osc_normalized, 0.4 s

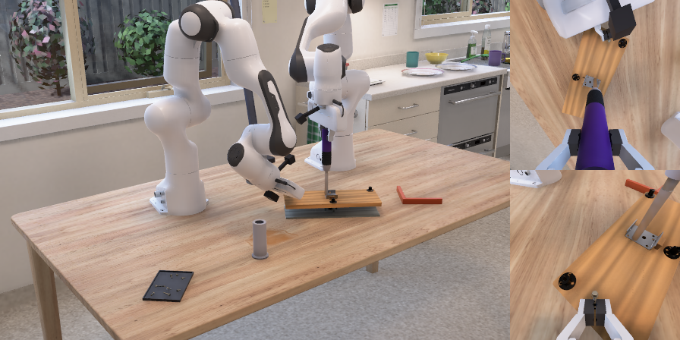R 320 -115 73, -6 77 -64, 100 8 0, 2. L 381 -4 260, -1 0 -100, -97 26 0, 30. Camera 1762 -1279 768, -77 55 -31, 59 81 -2

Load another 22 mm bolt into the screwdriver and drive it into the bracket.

[0.000, 0.000, 0.000, 0.000, 0.000, 0.000, 0.99, 0.000, 0.000, 0.000, 0.000, 0.000, 0.000, 1.00]
